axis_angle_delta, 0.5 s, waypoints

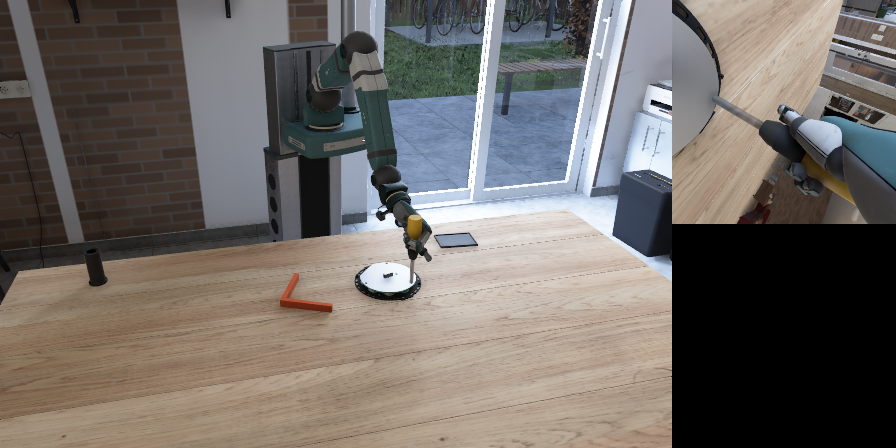R 717 -161 130, 54 -71 -45, 74 66 -15, 0, tips 64 96 79, 22 32 71, 4 29 68. Base. Camera 1623 -928 803, -76 47 -45, 53 85 -1

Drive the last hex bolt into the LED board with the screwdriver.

position: 0.0 -0.3 -0.6; rotation: -0.93 -0.31 0.19 0.9; thumb: 0.0 -0.1 0.1; index: 0.0 0.2 -0.7; middle: 0.1 0.6 -1.0
base: 0.0 0.0 0.0
